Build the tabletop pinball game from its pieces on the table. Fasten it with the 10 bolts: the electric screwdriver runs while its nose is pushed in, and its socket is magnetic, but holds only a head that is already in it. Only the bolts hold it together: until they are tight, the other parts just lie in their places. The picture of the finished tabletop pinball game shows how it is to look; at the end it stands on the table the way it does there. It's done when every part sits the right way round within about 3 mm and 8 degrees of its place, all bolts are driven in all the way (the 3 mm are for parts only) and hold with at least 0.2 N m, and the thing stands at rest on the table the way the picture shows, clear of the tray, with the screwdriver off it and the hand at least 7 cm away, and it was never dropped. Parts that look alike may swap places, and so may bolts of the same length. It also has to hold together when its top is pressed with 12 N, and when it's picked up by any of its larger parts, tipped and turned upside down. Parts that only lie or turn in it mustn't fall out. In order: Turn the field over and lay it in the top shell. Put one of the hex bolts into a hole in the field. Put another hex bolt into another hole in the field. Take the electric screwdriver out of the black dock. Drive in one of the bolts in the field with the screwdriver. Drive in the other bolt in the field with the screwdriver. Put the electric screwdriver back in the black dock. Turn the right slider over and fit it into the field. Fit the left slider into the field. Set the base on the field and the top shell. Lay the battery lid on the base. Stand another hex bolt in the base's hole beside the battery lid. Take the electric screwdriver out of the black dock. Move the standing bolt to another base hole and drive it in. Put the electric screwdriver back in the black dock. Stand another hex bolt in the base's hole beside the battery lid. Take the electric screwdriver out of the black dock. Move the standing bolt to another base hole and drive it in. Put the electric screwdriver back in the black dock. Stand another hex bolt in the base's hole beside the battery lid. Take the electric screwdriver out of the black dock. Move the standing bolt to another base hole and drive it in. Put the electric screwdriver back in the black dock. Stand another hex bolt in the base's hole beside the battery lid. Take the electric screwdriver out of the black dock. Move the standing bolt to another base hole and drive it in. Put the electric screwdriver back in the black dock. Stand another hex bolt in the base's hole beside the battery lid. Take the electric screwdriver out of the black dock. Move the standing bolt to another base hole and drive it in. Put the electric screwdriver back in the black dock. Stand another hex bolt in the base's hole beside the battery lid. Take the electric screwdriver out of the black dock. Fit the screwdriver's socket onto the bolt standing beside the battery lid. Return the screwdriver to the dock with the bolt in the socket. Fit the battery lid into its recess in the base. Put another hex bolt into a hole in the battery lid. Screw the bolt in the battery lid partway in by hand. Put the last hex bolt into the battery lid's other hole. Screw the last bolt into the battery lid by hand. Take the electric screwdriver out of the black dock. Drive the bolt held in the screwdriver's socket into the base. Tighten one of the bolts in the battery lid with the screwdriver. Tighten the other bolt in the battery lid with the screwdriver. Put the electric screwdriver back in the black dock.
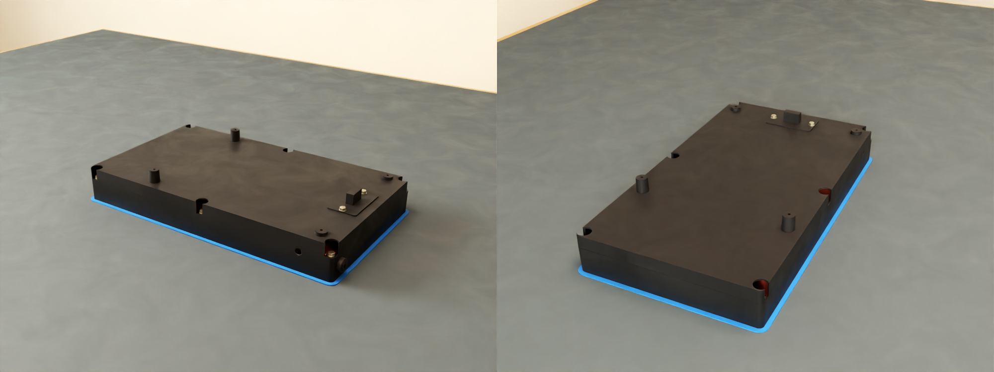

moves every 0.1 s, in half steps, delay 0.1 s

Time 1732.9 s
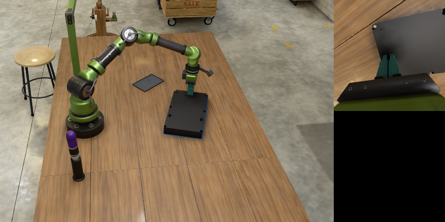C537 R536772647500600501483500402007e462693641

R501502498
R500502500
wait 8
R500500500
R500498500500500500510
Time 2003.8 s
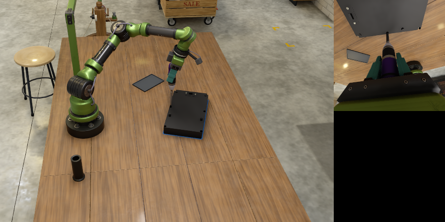C537 R509733620471596504488500401039e454688645

hold
hold
hold
hold
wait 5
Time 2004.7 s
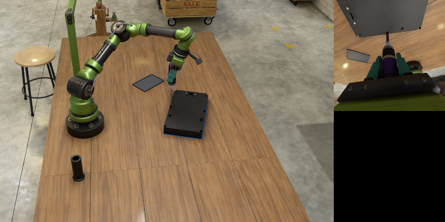C537 R509733620471596504488500401039e454688645

hold
hold
hold
hold
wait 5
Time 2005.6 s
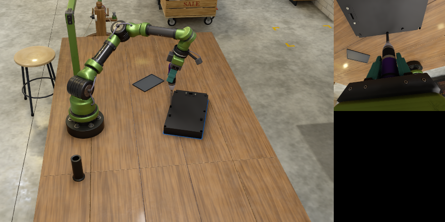C537 R509733620471596504488500401039e454688645

hold
hold
hold
hold
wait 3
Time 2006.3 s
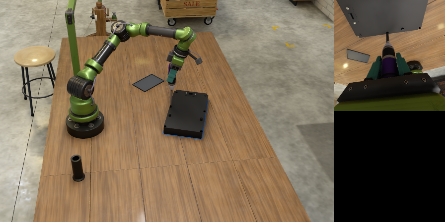C537 R509733620471596504488500401039e454688645

hold
hold
hold
hold
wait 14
